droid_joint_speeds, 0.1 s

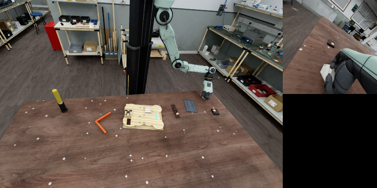R joints -45 24 64 -36 -94 100, 547 289 761, 0 0 -100, 57 -82 0, 14, tips 22 33 129, 23 79 130, 8 52 90, -14 48 79. Torso joints 686. Base. Camera 687 -853 1592, -47 56 -68, 71 70 9

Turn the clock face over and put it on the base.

[0.00, 0.00, 0.00, 0.00, 0.00, 0.00, 0.91, 0.001, 0.041, -0.005, 0.006, -0.028, 0.001, 0.000, 0.000, 0.000, 0.000, 0.000, 0.000, 0.000, 0.000, 0.000, 0.00]
